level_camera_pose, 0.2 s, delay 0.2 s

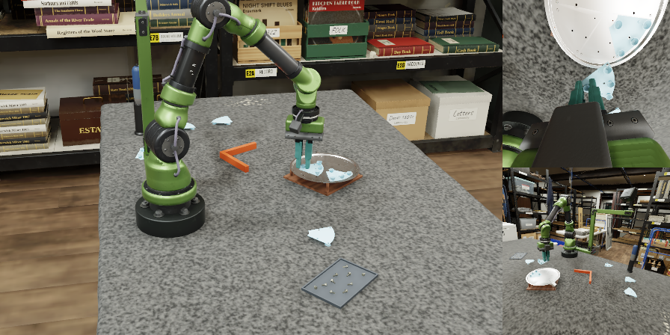R 142 677 1465, 0 100 0, 98 0 -17, 13. Camera 1534, 0 43 90, 100 -1 0
R536669616500600500598500483013

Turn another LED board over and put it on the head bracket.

R544667629500600500594500534010
